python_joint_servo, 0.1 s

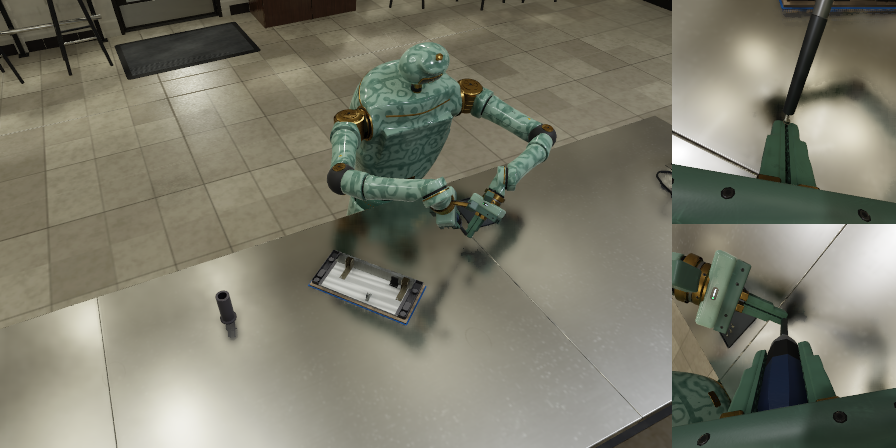R joints 111 34 -79 76 152 -103 22, 609 -114 171, -14 55 -82, 78 -45 -44, 30. L joints 97 30 -85 99 -109 56 -23, 583 -24 54, 17 -66 -73, -96 -27 1, 1. Torso joints 148. Base. Camera 1472 -873 1192, -67 29 -68, 41 91 -2
right.servo_j([1.945, 0.600, -1.382, 1.325, 2.655, -1.799, 0.383])
right.gripper.move(0.030)
left.servo_j([1.696, 0.515, -1.479, 1.727, -1.910, 0.986, -0.397])
left.gripper.move(0.001)
torso.move(0.148)
base.move(0.000, 0.000, 0.000)

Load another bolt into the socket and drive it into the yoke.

right.servo_j([1.949, 0.595, -1.383, 1.313, 2.665, -1.809, 0.383])
right.gripper.move(0.000)
left.servo_j([1.696, 0.516, -1.472, 1.730, -1.911, 0.977, -0.395])
left.gripper.move(0.000)
